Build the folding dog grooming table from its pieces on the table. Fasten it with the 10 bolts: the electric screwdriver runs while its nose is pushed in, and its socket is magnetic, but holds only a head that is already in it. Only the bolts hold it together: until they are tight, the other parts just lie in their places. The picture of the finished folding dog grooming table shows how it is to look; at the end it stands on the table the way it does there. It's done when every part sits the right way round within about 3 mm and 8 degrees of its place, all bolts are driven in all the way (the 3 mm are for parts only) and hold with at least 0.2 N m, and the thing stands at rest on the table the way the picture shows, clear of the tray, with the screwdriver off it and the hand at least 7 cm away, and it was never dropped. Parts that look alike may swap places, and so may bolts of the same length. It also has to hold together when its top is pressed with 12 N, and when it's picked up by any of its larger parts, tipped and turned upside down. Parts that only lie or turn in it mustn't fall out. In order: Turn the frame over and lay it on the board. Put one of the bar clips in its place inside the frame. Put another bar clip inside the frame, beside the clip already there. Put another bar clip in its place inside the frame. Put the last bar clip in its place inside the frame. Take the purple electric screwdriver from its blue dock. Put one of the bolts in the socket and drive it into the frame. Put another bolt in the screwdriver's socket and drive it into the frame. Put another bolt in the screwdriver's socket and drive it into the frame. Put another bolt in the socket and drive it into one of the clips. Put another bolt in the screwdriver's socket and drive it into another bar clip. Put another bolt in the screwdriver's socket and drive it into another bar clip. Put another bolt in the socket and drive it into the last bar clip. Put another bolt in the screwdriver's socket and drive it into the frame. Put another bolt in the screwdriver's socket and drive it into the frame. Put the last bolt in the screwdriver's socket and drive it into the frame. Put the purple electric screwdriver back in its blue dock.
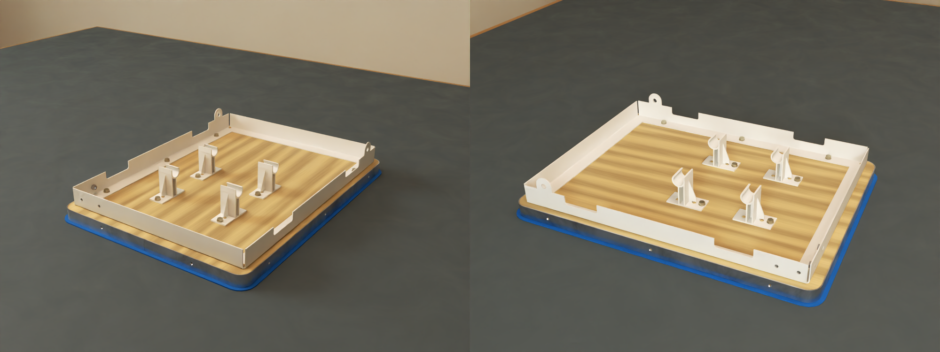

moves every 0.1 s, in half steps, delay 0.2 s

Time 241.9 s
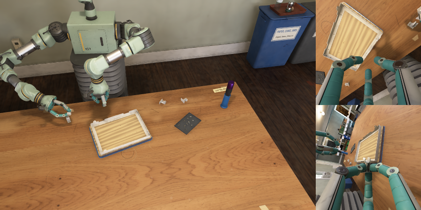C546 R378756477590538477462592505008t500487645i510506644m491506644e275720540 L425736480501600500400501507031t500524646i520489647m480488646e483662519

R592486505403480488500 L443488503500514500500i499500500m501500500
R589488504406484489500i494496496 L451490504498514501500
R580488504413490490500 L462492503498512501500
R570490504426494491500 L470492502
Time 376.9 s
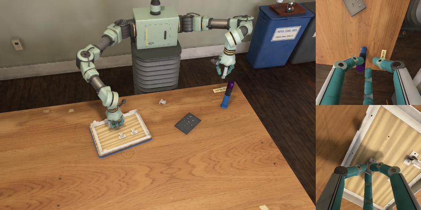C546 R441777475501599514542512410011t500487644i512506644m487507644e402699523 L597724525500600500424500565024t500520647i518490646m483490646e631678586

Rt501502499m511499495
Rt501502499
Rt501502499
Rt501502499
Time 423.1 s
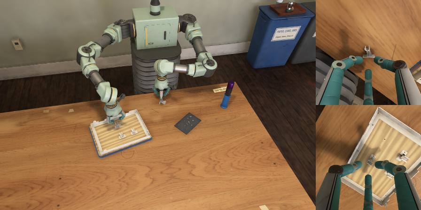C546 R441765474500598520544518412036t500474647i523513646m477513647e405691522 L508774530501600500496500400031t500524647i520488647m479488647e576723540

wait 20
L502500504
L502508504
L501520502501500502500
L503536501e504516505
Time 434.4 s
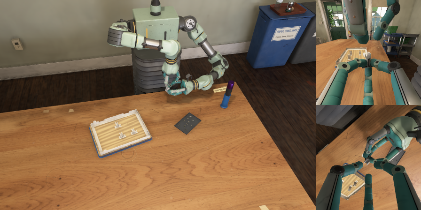C546 R518733516498600500562501422031t500477647i521512646m480512647e450661521 L519751518405501470474448582007t500513646i509494645m491495644e612760595

Lt499497499
Lt499497499
Lt499497499
Lt499497499
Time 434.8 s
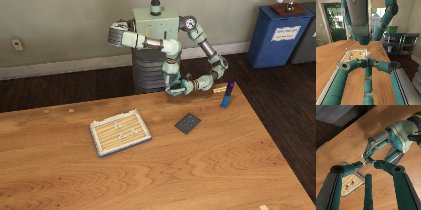C546 R518733517498600500566501425031t500477647i521512646m480512647e450661521 L519751518405500470474450583007t500513645i509494645m491495644e611761595

Lt499497499
Lt499497498
Lt499497498
Lt499497498
Lt499497499
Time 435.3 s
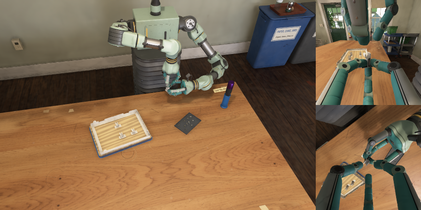C546 R518733517498600500565501424031t500477647i521512646m480512647e450661521 L519751518405500470474450583006t500512645i509494645m491495644e611761595

Lt499497499
Lt499497499
Lt499497499
Lt499497499
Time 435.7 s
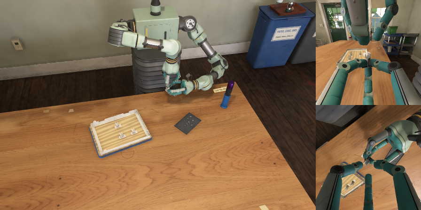C546 R518733517498600500565501424031t500477647i521512646m480512647e450661521 L519751518405500470474450583007t500513645i509494645m491495644e611761595

hold
Lt499497498
Lt499497498
hold
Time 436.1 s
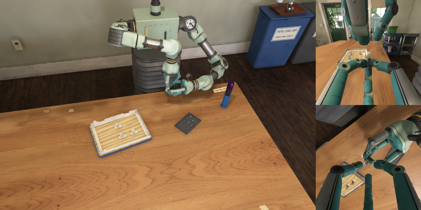C546 R518733517498600500565501424031t500477647i521512646m480512647e450661521 L519751518405500470474450583007t500513646i509494645m491495644e611761595

Lt499497499
Lt499497499
Lt499497499
Lt499497499
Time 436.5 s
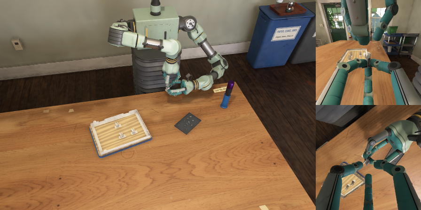C546 R518733517498600500565501424031t500477647i521512646m480512647e450661521 L519751518405500470474450583007t500513645i509494645m491495644e611761595

Lt499497499
hold
Lt499497498
Lt499497498
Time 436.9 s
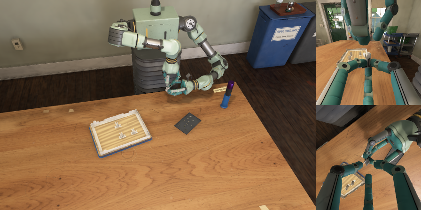C546 R518733517498600500565501424031t500477647i521512646m480512647e450661521 L519751518405500470474450583007t500513646i509494645m491495644e611761595

hold
Lt499497499
Lt499497499
Lt499497499
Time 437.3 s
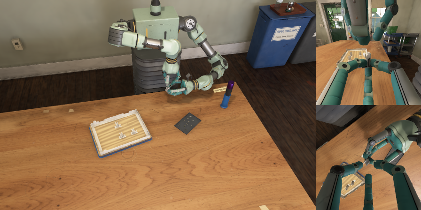C546 R518733517498600500565501424031t500477647i521512646m480512647e450661521 L519751518405500470474450583006t500513645i509494645m491495644e611761595

Lt499497499
Lt499497499
hold
Lt499497498
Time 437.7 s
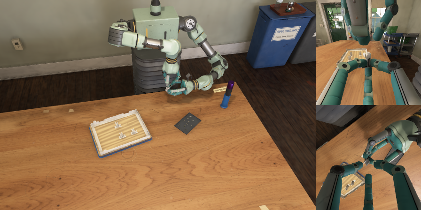C546 R518733517498600500565501424031t500477647i521512646m480512647e450661521 L519751518405500470474450583007t500513646i509494645m491495644e611761595

Lt499497498
Lm504501499
Lt499497499
Lt499497499
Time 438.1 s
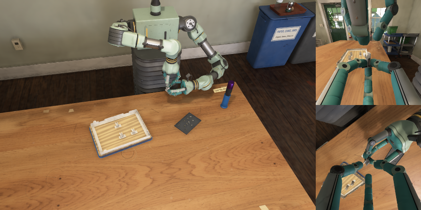C546 R518733517498600500565501424031t500477647i521512646m480512647e450661521 L519751518405500470474450583006t500513645i509494645m491495644e611761595

R498498501501498497500 Lt499497498
R496502502502496495500 Lt499497498
R494506501502490490500 Lt499497499
R487516501502482486500 Lt499497499
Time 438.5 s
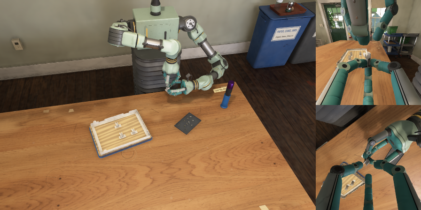C546 R519733517499600500566501425031t500477647i521512646m480512647e450661521 L519751518405500470474450583006t500513645i509494645m491495645e611761595

R484524498504474479500 Lt499497499
R481532497504468474500 Lt499497499m504501498
R483534496503468472500 Lt499497499
R489534500502476479500 Lt499497499i494503497
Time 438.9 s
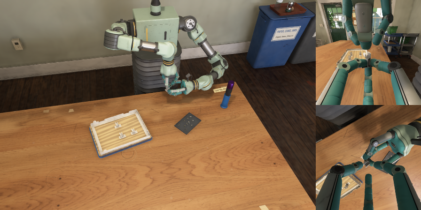C546 R517736517508600502574496433031t500477647i521512646m480512647e445664519 L519751518405500470474450583006t500513645i510494645m491495645e611761595

R495530502501486487500 Lt499497498
R500524504 Lt499497498
R501514502 Lt499497498
R501506502 Lt499497499
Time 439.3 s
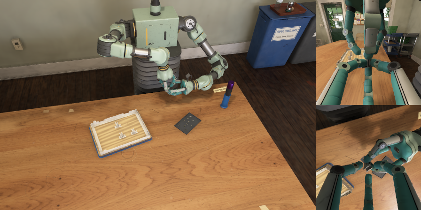C546 R516742516519598506581487443031t500477647i521512646m480512647e436673517 L519751518405500470474450583006t500512645i509494645m491495645e611761595

Lt499497499
Lt499497499
Rt500505500i496498500m504497500 Lt499497499
Lt499497499
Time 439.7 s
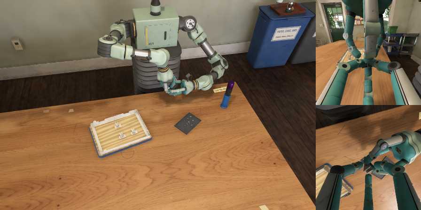C546 R516744516519598506581487443031t500477647i521512646m480512647e436674516 L519751518405500470474450583006t500513645i509494645m491495645e611761595

Rt500506500i496498500m504497500 Lt499497499
Rt500504500i496498500m504498500 Lt499497498
Ri496498500 Lt499497498
Rt500504498i496498498m505497498 Lt499497499
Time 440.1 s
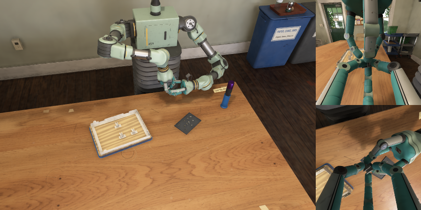C546 R516744516519598506581487443021t500483647i517510646m484509647e436674516 L519751518405500470474450583006t500512646i509494645m491495645e611761595

Rt500507497i492495496m509495495 Lt499497499
Rt500511495i488493493m514492492 Lt499497499
Lt499497499
Ri490496495m512492493 Lt499497499
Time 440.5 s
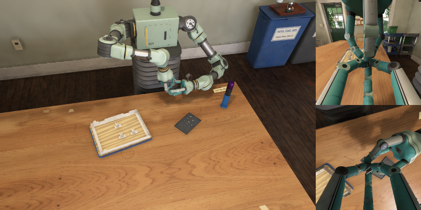C546 R516744516519598506581487443014t500486646i513507645m487508646e436674516 L519751518405500470474450583006t500512646i509494645m491494645e611761595

Lt499497499
Rm511491493 Lt499497498i494503496
Lt499498498
Lt499498499
Ri490497495 Lt499498499
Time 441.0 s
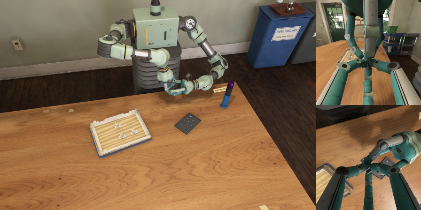C546 R516744516519598506581487443012t500487646i512506645m488508646e436674516 L519751518405500470474450583006t500512646i510493645m492494645e611761595

Rm511491493 Lt499497499
Lt499497499m503502498
Ri491497496 Lt499497499
Rm511490493 Lt499498499
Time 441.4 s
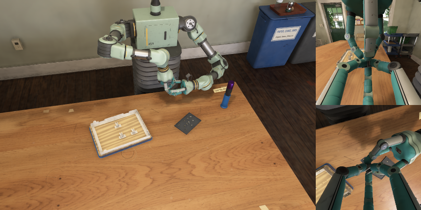C546 R516744516519598506581487443012t500486646i512506645m488508646e436674516 L519751518405500470474450583006t500512645i510493644m492494644e611761595

Lt499498499
Ri490498496 Lt499498499m504502498
Lt499498499
Lt499498499
Lt499498499i495502497m503501498
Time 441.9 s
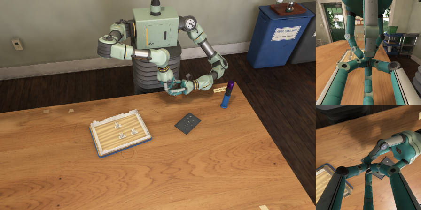C546 R516744516519598506581487443012t500486646i512506645m487508646e436674516 L519751518405500470474450583006t500512645i510493644m491495644e611761595

Lt500499500i498501500m501500500
Lt500501500i501500500m499500500
Ri491497496 Lt500503500i502499500m498499500
Ri492497496
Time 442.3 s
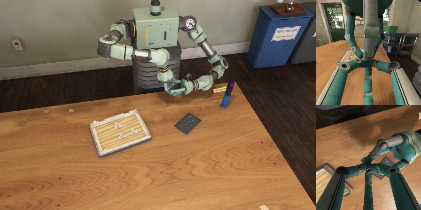C546 R516744516519598506581487443012t500486646i511507645m487508646e436674516 L519751518404500470474450583007t500512645i510493645m491494644e611761595

hold
hold
Rt500509495 L499498503
Ri493496496
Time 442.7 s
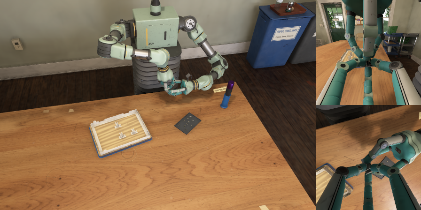C546 R516744516519598506581487443012t500486646i511507645m487507646e436674516 L519751518405500470474450583012t500515645i512492645m490493644e611761595

Li499501499
hold
L504498505
L514498507
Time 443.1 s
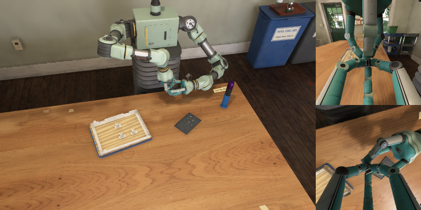C546 R516744516519598506581487443012t500486646i511507645m487507646e436674516 L519751518405500470474450583012t500515645i512492645m489493644e611761595

L529496511
L546496515
R489496500m513492493 L565494519501500497500m499500500
R477496497500502500500 L582492523504500489500t500501501i501499501m497499501
